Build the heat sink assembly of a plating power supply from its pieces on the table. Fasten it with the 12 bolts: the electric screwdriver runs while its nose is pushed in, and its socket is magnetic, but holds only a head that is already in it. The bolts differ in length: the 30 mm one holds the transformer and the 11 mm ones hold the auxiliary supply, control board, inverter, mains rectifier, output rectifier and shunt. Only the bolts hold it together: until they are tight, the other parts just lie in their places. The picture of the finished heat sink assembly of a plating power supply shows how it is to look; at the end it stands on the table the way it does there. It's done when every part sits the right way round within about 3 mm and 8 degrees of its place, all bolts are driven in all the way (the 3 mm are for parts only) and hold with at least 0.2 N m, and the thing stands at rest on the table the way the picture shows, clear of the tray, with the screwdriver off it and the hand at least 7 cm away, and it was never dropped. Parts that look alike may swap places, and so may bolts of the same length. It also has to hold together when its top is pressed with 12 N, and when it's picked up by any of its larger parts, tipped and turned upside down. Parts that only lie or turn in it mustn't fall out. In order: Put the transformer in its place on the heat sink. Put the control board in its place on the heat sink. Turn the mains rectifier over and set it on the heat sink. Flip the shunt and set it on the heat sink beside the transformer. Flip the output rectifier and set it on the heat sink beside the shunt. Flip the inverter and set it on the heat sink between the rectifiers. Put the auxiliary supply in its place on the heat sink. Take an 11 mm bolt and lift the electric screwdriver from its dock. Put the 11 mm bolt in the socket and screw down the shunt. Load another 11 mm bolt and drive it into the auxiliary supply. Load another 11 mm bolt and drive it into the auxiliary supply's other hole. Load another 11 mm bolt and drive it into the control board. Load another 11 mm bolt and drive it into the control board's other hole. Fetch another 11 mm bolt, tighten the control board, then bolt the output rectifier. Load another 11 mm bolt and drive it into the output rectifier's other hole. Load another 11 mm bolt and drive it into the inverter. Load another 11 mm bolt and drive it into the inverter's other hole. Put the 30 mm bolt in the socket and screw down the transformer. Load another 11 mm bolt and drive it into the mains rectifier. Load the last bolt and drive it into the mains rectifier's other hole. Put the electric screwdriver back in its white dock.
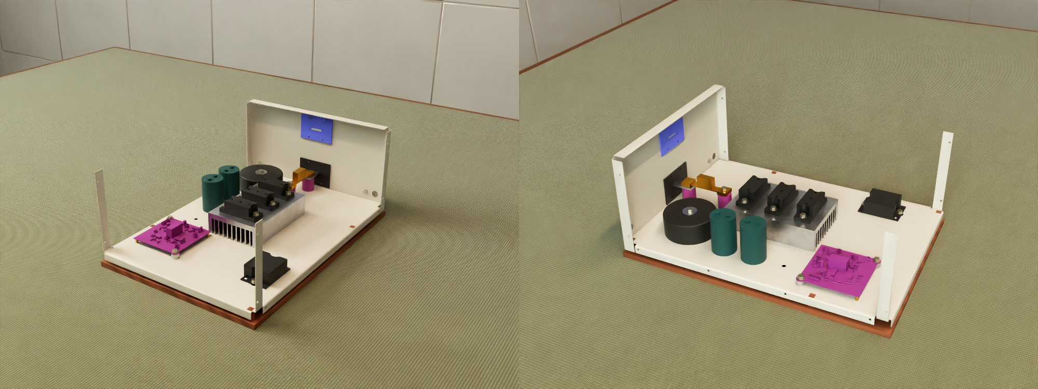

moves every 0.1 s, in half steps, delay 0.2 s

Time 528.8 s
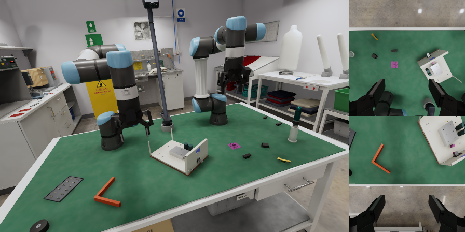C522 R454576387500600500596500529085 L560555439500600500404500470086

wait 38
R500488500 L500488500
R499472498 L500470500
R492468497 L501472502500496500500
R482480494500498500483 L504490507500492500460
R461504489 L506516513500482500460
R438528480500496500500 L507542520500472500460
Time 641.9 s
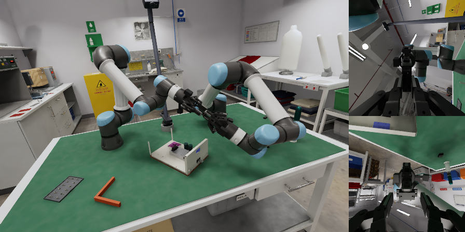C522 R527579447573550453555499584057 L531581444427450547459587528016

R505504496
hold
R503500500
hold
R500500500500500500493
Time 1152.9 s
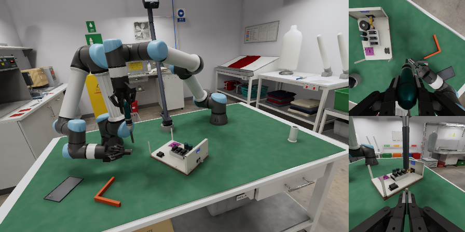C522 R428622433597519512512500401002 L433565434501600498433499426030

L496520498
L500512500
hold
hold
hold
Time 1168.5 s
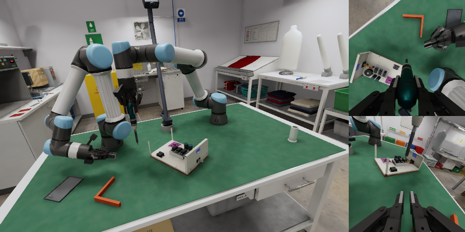C522 R408622427594534510521469407012 L441567439498600498404499527030

R467506484468488515500 L566510533500500500500
R468504485468486515500 L564510534
R470504484469486513500 L563510533
R470506484469484513500 L564510531
R471506485469484513500 L563512533
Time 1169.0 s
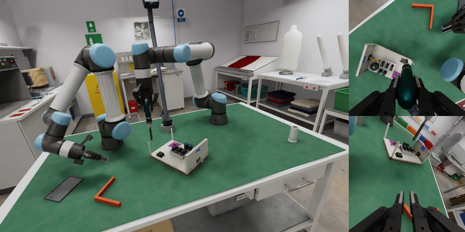C522 R399623423587548509537446424012 L459570448498600498404498527030

R471504485468482515500 L564512534
R471504485471482515500 L564514531
R470506484471482515500 L564514531
R470506484471480515500 L562518531
R471506485472478516500 L556522531
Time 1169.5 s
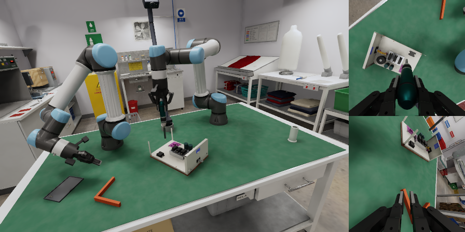C522 R390625419579561506555434449012 L477574456497600498404498527030

R471504485473478515500 L547528523
R471504485473478515500 L533530516
R470504484473478515500 L519530510
R471506485475478517500 L508530503
R471506485476478515500 L501528502
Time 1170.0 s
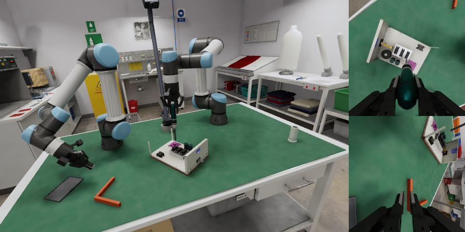C522 R382626415569573504572433481012 L489582462498600498404498527030

R470504484476476515500 L500524500
R470504484478476517500 L500518500
R471506485478474517500 L500514500
R470506487478474517500 L500510500
R470504487480474517500 L500504500
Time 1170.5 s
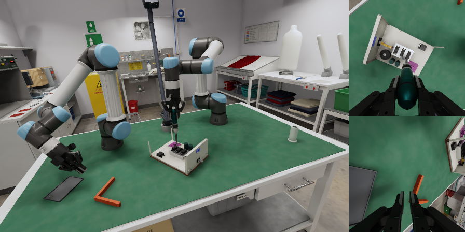C522 R374628410557582501582444512012 L490589463498600498404499527030

R471504485482472519500 L500500500
R470506484480472517500
R470506484482472516500
R471504485483472517500
R471504485485472519500
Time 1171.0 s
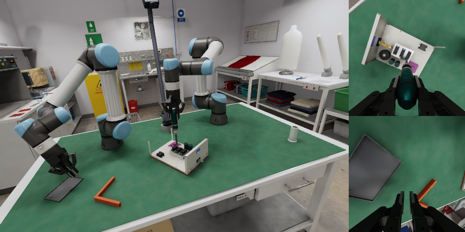C522 R365629406543590498582462543012 L490590463498600498404499527030

R470504484485470519500
R470504484485470519500
R468506485487470519500
R471506485487470519500
R471506485487470519500
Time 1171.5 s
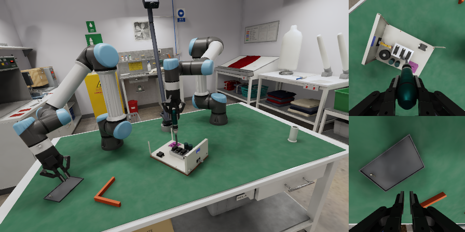C522 R357630402529596495570483569012 L490590463498600498404499527030

R470506484490470519500
R471508485492470518500
R471510485490470519500
R468512485491470521500
R468512485494468521500
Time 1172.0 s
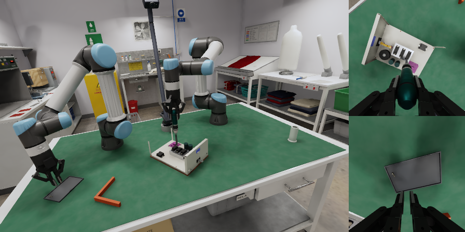C522 R349632398514599492548500588012 L490590463498600498404499527030

R471516485496470520500
R475520487494474518500
R481526490496480514500
R489532494497488508500
R496530498498496504500
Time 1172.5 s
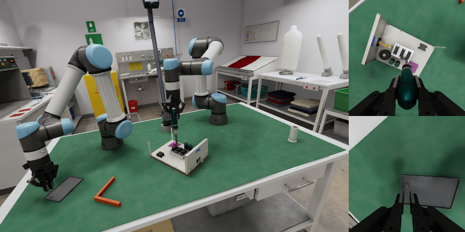C522 R341637394500599489521511597012 L490590463498600498404499527030

R500522500
R500514500500500500500
R500506500
hold
hold
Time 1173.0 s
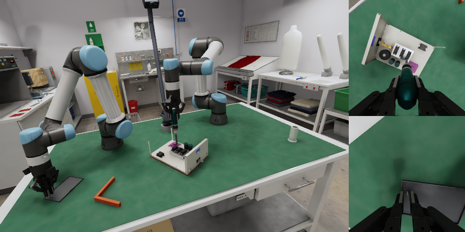C522 R340643393498599488518512598012 L490590463498600498404499527030

hold
hold
hold
hold
hold
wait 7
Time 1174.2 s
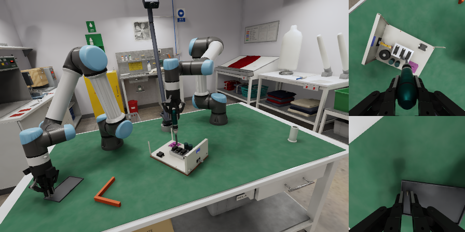C522 R340643393498599488518512598012 L490590463498600498404499527030

hold
hold
hold
hold
hold
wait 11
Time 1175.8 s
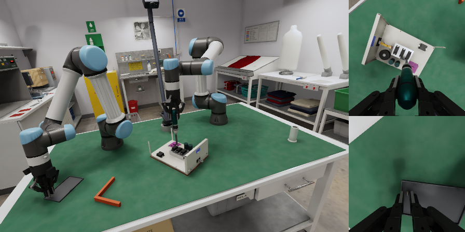C522 R340643393498599488518512598012 L490590463498600498404499527030

hold
hold
hold
hold
hold
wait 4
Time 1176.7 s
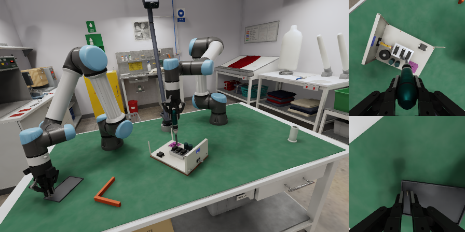C522 R340643393498599488518512598012 L490590463498600498404499527030

hold
hold
hold
hold
hold
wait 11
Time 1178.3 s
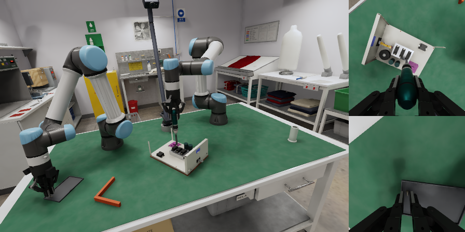C522 R340643393498599488518512598012 L490590463498600498404499527030

hold
hold
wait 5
R500498500 L500500500
R500486500 L500502500
R500476500 L501504502
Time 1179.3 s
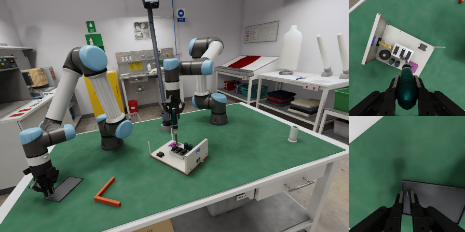C522 R340643393498599488518512598012 L490590463498600498404499527030

R501470502 L501506502
R508472503502500499497 L502504499
R519476510504502499500 L500504500
R533480516507504499500 L500504500
R548484522509506498500
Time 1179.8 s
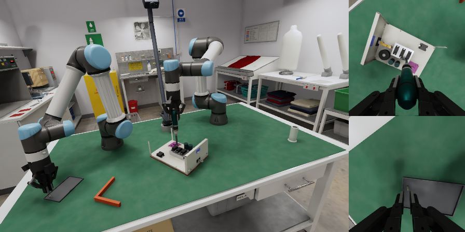C522 R341637394498599488518512598008 L490591463498600498404499527030

R555488526510508496500 L500502500
R551492525509508498500 L500502500
R541496520509506498500 L500502500
R533500516507504499500 L500500497
R523504512504504499500 L500500497
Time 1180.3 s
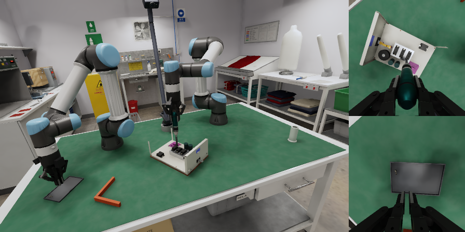C522 R353633400499600495524505597008 L490593463498600498404499527030

R517506507504502499500 L503500500
R510508505 L503500503
R505508503 L500500503
R503508500 L497500503
L496500501
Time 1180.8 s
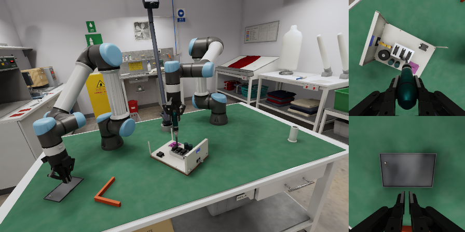C522 R359634403500600500526500597008 L490593463497600498404498527030

L497500497
L502500496
hold
hold
L498500501
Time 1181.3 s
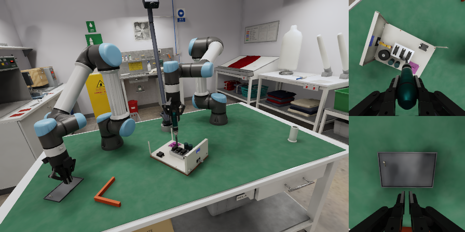C522 R360635403500600500526500597008 L490593463498600499404499527030

hold
hold
hold
hold
hold
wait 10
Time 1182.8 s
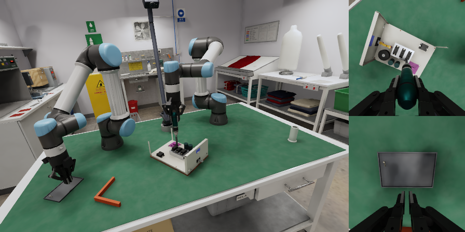C522 R360635403500600500526500597008 L490593463498600498404499527030

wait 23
R500498500 L500502500
R500490500 L500504500
R500480500 L500506500
R500474500 L500508500
R497474500500500500504 L500510500
R492482497499496498500
R485492492497492500500 L500508500
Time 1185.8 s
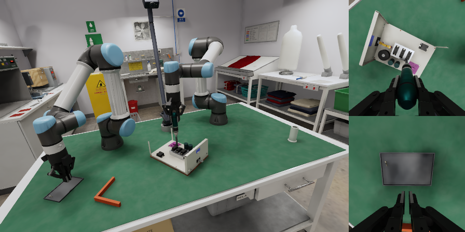C522 R360632403500600500526500597008 L490593463498600498404499527030

R475504487497486500500
R464512483494482500500
R460518482493480501500 L500508500
R462520480491478502500
R462524480490478501500
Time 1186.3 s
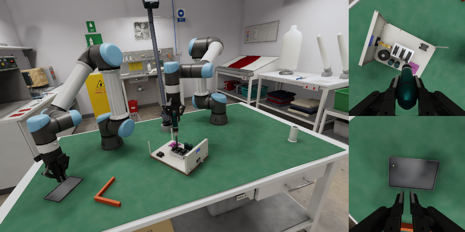C522 R354630400500600497517503599012 L490594463498600498404499527030

R460524482493480501500
R466524485493482501500
R474524488494486502500 L500508500
R484524490496492501500
R490520495496496501500
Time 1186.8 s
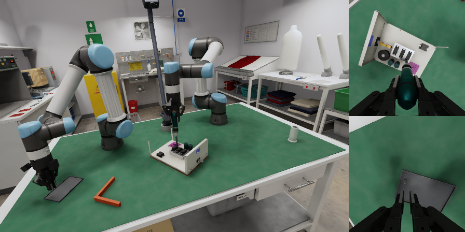C522 R344636395501599490497510599012 L490594463498600498404499527030

R496516498498498501500
R500514500 L500508500
R500512500
R500508500
R500506500
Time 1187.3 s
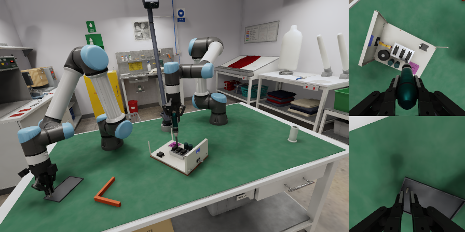C522 R341642394501599488493512599012 L490594463498600498404499527030

L500508500
hold
hold
hold
L500508500
